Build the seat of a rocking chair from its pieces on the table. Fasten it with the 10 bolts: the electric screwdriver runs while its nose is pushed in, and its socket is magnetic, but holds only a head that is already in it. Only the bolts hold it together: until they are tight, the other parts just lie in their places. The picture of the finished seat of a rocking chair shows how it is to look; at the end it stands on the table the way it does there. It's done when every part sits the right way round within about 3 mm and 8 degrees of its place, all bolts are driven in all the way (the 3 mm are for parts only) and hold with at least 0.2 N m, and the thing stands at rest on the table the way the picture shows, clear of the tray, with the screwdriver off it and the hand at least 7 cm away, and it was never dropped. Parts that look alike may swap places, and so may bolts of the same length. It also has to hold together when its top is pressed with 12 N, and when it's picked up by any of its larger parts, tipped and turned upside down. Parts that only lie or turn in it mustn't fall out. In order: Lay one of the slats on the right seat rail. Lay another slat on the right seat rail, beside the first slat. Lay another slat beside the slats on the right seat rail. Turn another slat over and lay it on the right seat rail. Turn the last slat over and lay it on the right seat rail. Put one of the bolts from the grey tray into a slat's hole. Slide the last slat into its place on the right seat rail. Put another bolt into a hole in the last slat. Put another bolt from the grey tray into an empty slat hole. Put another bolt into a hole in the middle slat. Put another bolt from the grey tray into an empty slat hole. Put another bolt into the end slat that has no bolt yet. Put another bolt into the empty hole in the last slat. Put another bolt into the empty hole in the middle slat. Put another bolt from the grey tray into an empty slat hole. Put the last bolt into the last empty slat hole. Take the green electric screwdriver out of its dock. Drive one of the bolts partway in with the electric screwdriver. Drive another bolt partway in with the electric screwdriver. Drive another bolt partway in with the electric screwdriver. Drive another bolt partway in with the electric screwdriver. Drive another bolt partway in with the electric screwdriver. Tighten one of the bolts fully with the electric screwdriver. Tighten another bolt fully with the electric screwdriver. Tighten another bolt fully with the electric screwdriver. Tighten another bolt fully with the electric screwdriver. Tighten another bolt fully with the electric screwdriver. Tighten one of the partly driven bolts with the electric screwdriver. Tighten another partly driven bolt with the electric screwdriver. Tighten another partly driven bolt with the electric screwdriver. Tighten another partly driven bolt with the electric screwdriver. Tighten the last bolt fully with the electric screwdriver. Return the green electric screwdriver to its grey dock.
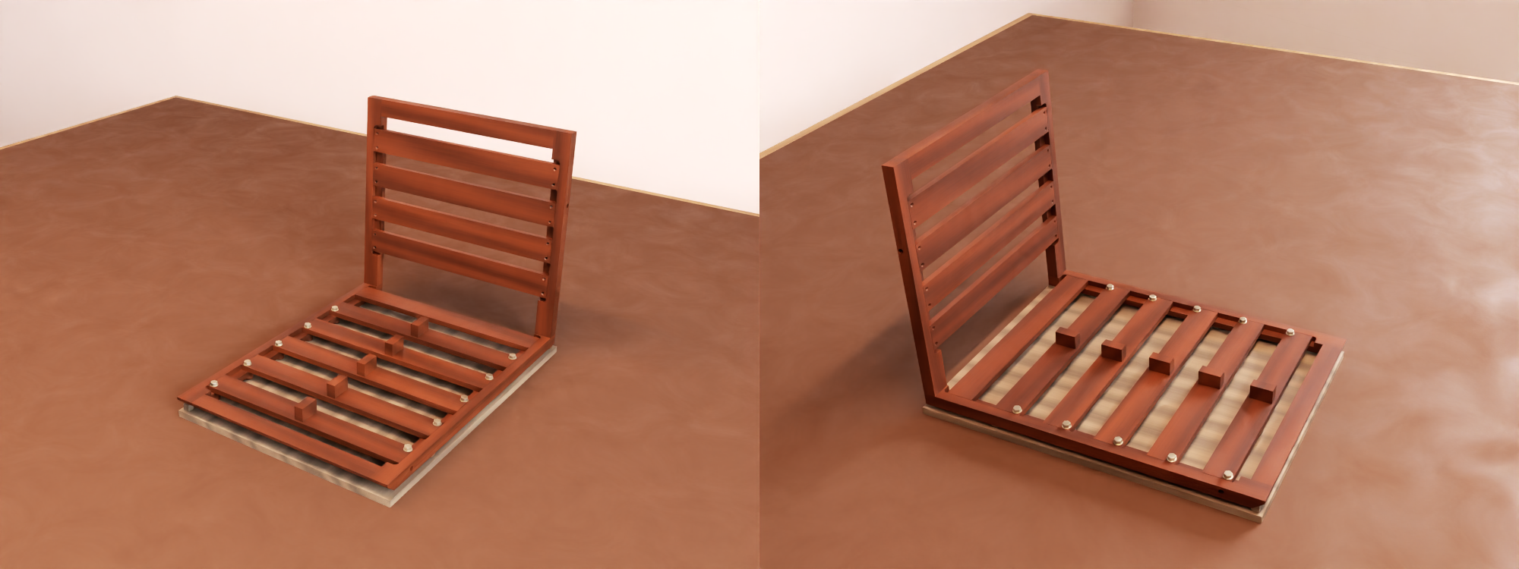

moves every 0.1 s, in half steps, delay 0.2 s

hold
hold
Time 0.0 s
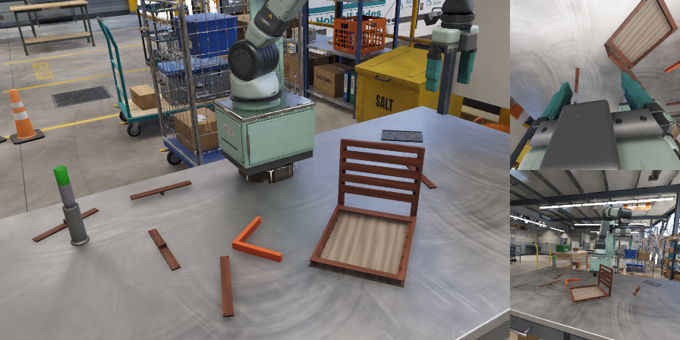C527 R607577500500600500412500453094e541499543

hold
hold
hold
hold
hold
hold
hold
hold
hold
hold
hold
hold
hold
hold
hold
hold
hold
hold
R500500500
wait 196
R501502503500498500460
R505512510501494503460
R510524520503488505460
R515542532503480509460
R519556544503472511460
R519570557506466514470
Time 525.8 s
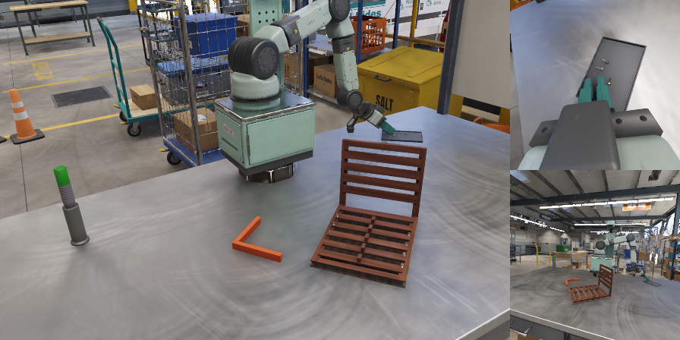C527 R622662644575564517523500403011e560545635

R500500500
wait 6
R498500499
hold
R498502499500500500496
hold
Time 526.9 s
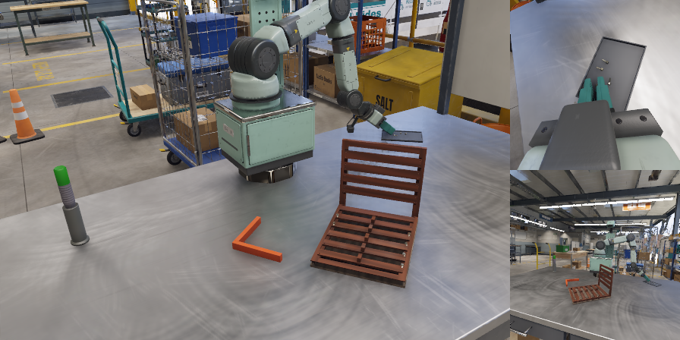C527 R622662644575564517523500403011e560545635

R500502500500500500496
R501502498500500500497
hold
hold
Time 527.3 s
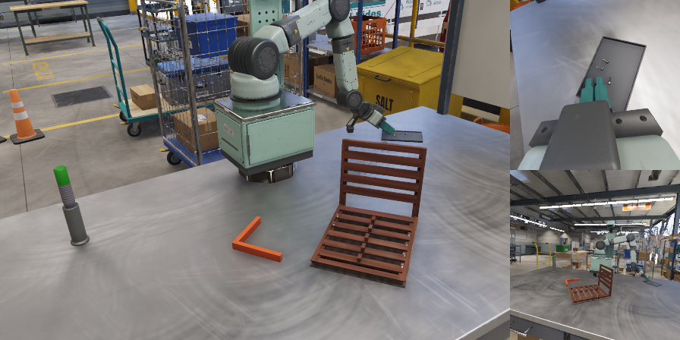C527 R622662644575564517523500403007e560545635

R500502500500500500497
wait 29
R498496499
R498484499499500502500
R507470492499502504500
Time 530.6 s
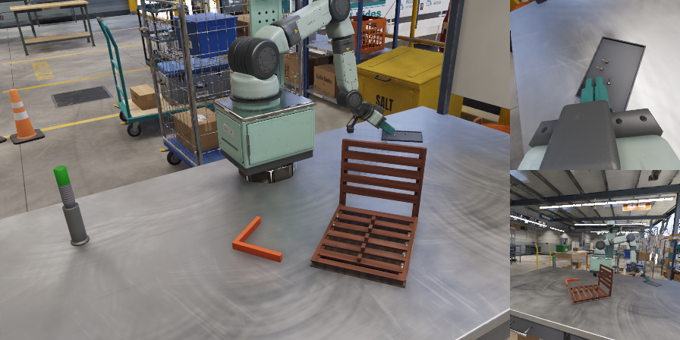C527 R622662643575564517523500403006e560545635

R521460473500504506500
R534458452499506510500
R544460434499510515500
R551466422501512517500
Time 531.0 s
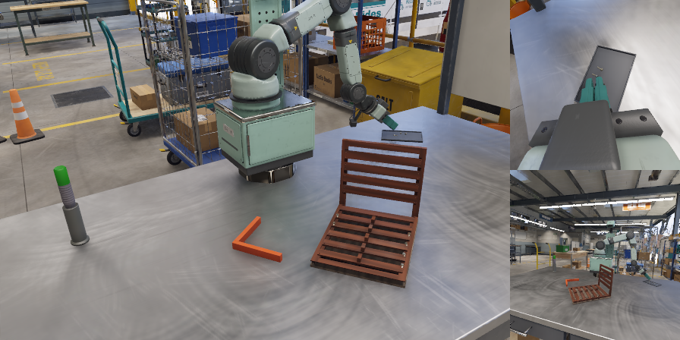C527 R625655639573567516520501402006e560538632

R551470414501512517500
R549474409500512519500
R546480403500512519500
R542482402503512518500
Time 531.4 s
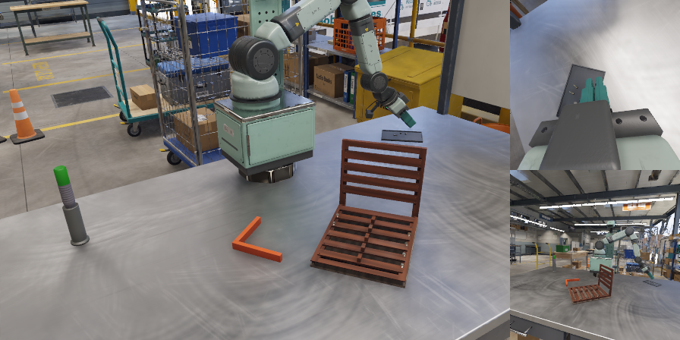C527 R635648622565576509512502401006e566529617

R537482405503512516500
R531484403503512516500
R528486400505512518500
R523486396505512516500
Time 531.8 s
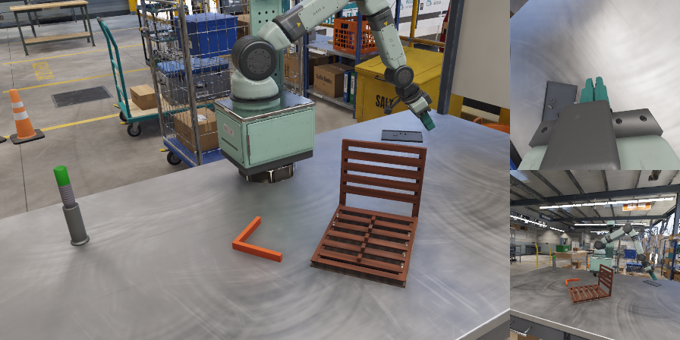C527 R644644601555583505502505400006e571524597

R518488399506512514500
R512488397506512514500
R509490396505512516500
R504490398506512514500
